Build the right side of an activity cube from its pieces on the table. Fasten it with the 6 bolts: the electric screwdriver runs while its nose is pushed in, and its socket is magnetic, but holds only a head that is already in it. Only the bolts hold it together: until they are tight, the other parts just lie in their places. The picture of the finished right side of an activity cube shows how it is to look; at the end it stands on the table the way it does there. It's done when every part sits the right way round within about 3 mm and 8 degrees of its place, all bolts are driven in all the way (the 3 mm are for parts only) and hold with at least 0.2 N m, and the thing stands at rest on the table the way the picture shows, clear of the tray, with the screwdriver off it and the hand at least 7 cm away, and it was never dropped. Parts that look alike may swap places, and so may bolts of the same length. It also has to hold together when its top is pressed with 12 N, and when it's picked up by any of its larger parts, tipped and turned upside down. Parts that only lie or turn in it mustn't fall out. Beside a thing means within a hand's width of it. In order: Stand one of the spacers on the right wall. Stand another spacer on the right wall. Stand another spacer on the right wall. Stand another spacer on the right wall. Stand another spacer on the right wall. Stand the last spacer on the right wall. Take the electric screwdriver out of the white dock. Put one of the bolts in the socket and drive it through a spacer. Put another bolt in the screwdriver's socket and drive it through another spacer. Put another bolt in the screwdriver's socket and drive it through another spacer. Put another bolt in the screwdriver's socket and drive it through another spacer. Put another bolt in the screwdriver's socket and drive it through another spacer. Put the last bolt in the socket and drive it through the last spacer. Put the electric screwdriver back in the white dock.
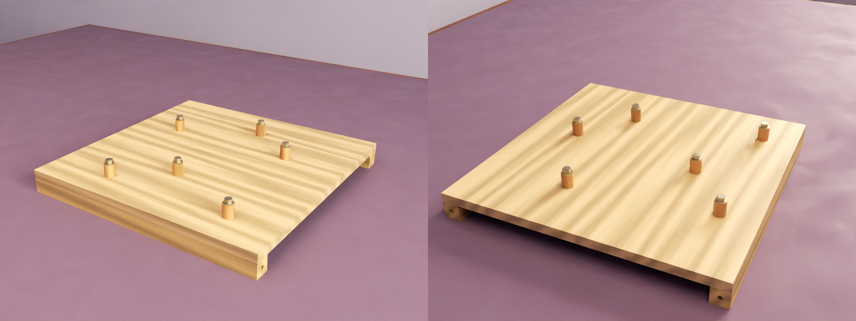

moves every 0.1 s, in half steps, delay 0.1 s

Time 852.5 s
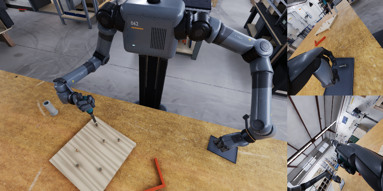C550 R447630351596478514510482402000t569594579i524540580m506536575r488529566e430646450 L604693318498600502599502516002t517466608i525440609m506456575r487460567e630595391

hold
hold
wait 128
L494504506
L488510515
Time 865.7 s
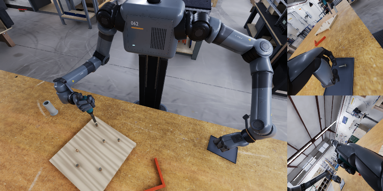C550 R447630351596478514510482402000t569594579i524540580m506536575r488529566e430646450 L603693318498600502599502516002t517466608i525440609m506456575r487460567e630595391

L488514518500498500500
L491514515
L493516512
L495518508
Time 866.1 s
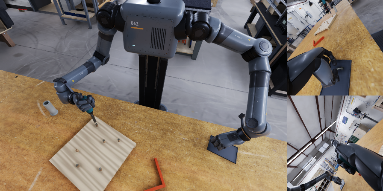C550 R447630351596478514510482402000t569594579i524540580m506536575r488529566e430646450 L601696321498600502599502517002t517466608i525440609m506456575r487460567e630596392

L498516504
L499514503
L501512502
L502510499
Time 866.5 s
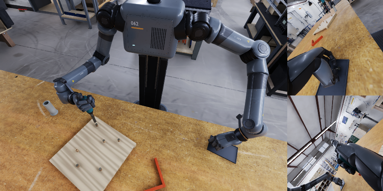C550 R447630351596478514510482402000t569594579i524540580m506536575r488529566e430646450 L601700322498600502599502517002t517466608i525440609m506456575r487460567e629598392

L500508500
L500506500
hold
hold
Lt500498500i500502500
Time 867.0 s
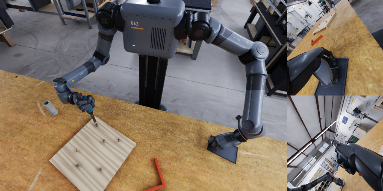C550 R447630351596478514510482402000t569594579i524540580m506536575r488529566e430646450 L601701322498600502599502516001t517466607i525441609m506456575r487460567e629599392

Lt500496500i500505500
Lt500496500
Lt500497500i500505500
Lt500497500i500505500
Lt500501500i500500499
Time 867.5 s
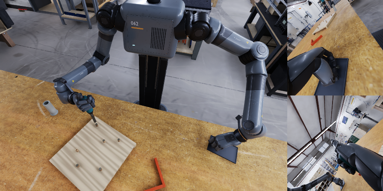C550 R447630351596478514510482402000t569594579i524540580m506536575r488529566e430646450 L601701322498600502599502516000t517462607i525446609m506456575r487460567e629599392

L500502500t501498498i500502498m500500498r500500498
Lm500500497r500500497
L500500500t501497499i500503499m500500497r500500497
R505492497 L500490500m500500497r500500497
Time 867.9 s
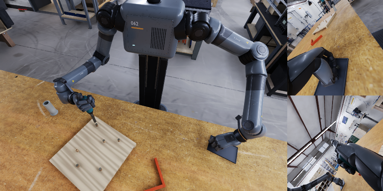C550 R447630351596478514510482402000t569594579i524540580m506536575r488529566e430646450 L601701321498600502599502516000t518462606i525447608m506456573r487460565e629600392

R515480490 L499476498499498498500
R527468483 L496470498505494497500
R535460477 L494472499514488496500t500497499i500503498m500500499
R541452471 L490478499521482496500
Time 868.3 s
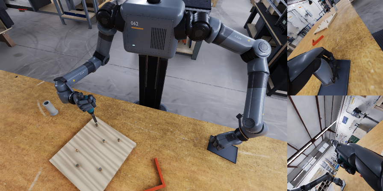C550 R451625348596478514510482402000t569594579i524540580m506536575r488529566e430646448 L600696321500600504598500520000t518461607i525447608m506456571r487460563e630595392

R545446466500502500500 L487482499526480495500m500500499r500499499
R545444463500504500500i500499495 L486486500528478496500i500504498
R545442463501506502500 L486488500529478498500t501496499i500505498m500500499
R545442463501506502500 L483490499529478498500i500505497m500500498r500500499
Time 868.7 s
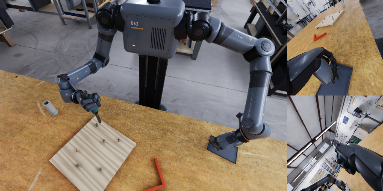C550 R460614340597477513509482402000t569594579i524540580m506536575r488529566e430646443 L597692322501597524594491534000t517461607i524447608m506456570r487459562e629594388

R545440463498506501500 L482490498529478498500i500504498
R544442462500508500500 L480490499529478500500t501497499
R547444462500508500500m500501494 L475492502528478503500m500500501
R548448464500506500500 L474492500528478503500r500500501
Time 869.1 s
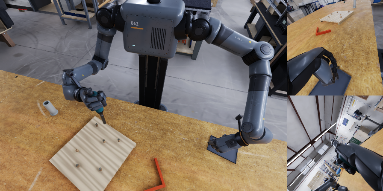C550 R470601332597477509505482402000t569594579i524540580m506536575r488529566e429646435 L593690322495589545587482546000t517461607i524447609m506456568r487459561e627596384

R547448465501506502500e486492459 L471492500528478503500
R543454467501506502500 L470492498527478504500m500500501e489510479
R539462472 L467490497528478506500
R531470478500504500500 L463490498529478508500
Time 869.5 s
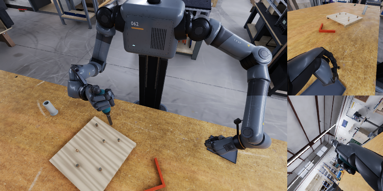C550 R480591324597477506502483402000t569594579i524540580m506536575r488529566e428645426 L586688322484578561579473555000t517461607i524447609m506456569r487459562e624599379

R522478483 L460492500527478509500
R513486491 L457490499525478510500
R505494497 L453486502526476511500
R500498500 L447486503526476511500
